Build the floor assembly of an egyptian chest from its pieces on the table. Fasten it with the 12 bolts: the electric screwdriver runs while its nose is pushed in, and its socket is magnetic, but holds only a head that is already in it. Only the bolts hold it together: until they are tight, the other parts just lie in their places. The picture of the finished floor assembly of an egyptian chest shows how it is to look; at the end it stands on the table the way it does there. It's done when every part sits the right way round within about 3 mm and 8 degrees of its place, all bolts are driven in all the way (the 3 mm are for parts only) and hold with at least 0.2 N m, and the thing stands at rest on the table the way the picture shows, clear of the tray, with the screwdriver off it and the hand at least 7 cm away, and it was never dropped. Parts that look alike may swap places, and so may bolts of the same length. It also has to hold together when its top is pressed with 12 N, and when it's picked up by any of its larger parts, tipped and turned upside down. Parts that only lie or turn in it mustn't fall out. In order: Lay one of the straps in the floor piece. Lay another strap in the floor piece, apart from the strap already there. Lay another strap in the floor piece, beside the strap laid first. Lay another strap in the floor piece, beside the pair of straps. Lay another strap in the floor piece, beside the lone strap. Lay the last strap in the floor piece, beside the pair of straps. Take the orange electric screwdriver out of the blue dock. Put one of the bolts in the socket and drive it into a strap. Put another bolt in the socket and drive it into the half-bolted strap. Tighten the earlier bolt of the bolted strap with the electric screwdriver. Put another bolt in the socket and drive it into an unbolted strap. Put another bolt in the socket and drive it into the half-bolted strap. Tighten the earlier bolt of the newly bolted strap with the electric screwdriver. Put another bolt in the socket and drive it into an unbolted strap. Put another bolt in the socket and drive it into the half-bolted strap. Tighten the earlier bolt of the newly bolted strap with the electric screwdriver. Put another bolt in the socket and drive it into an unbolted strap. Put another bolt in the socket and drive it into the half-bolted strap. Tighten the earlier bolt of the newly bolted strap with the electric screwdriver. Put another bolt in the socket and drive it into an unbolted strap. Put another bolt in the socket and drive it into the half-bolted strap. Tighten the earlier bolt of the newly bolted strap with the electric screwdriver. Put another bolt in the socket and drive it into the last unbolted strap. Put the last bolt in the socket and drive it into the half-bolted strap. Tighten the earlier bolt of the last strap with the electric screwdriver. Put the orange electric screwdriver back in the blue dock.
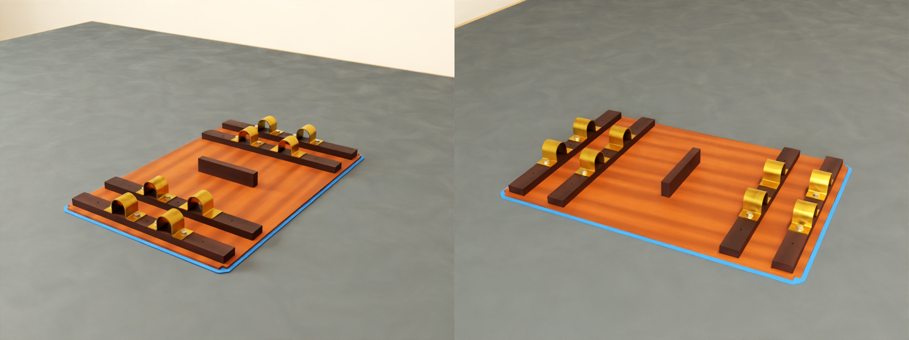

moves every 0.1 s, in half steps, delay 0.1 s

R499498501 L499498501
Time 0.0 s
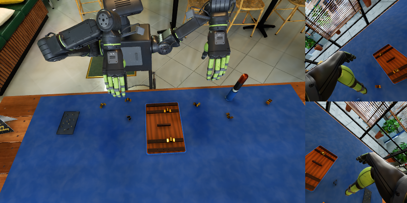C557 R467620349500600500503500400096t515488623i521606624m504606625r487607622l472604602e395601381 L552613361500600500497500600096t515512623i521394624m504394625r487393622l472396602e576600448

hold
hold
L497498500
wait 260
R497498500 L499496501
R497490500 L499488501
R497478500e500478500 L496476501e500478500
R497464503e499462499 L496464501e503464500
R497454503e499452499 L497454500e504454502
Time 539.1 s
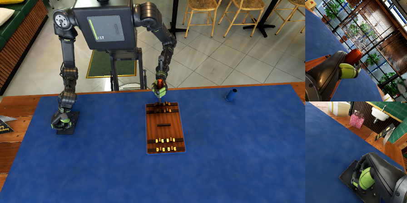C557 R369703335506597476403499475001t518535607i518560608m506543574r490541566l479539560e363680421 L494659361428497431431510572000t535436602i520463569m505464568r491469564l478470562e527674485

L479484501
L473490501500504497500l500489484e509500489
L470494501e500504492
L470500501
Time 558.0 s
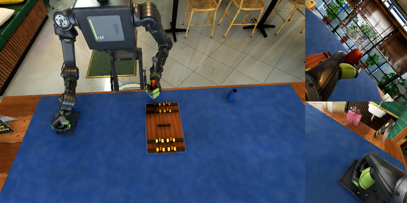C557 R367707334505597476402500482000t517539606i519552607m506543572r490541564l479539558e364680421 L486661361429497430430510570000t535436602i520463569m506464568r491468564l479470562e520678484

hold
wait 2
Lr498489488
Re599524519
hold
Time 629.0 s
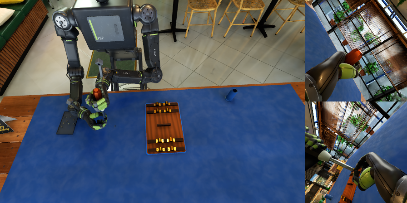C557 R439675335599494511511500401000t518540605i520550608m506545563r490542557l478542552e370684427 L431629325441485420419503559000t535436602i520463569m506464569r491468564l478470562e497673407

L500500503500504500500i501490489
L500498503500504500500
L500496503499506499500m500490489
L501496504500506497500
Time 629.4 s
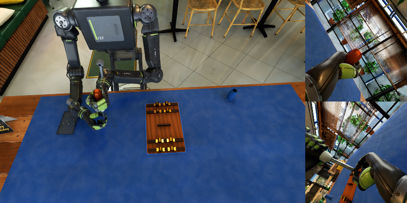C557 R439676335599494511511500401000t518540605i520550608m506545563r490542557l478542552e370684427 L430629325440484422420503561000t535436602i520463569m506464569r491468564l478470562e498673408

L500496506501506499500
hold
L498498504
L500498503501496499500e497498497
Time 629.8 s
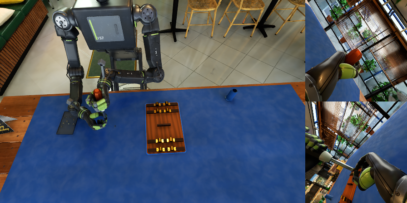C557 R439675335599494511511500401000t518540605i520550608m506545563r490542557l478542552e370684427 L430629326437484424423503564000t535436602i520463569m506464568r491468564l478470562e500673408

L501498501501494499500
L500496500500494500500
L500496500501492501500
L501496499503492500500i501490489
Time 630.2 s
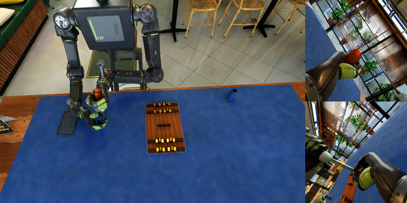C557 R439676335599494511511500401000t518540605i520550608m506545563r490542557l478542552e370684427 L430629325439484422421503561000t535436602i520463569m506464568r491468564l478470562e499673407

L503498497501492499500
L506498497501492499500
L506498500503494500500
L506496503503496500500m500490490
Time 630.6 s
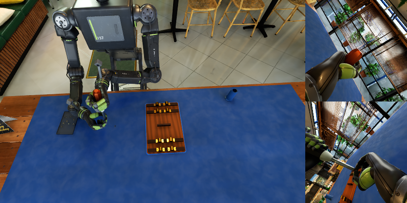C557 R439676335599494511511500401000t518540605i520550608m506545563r490542557l478542552e370684427 L431630324444485418417502556000t535436602i520463569m506464568r491468564l478470562e496673407

hold
L501496504500500500500
L498496504499504499500
L497498503499506499500
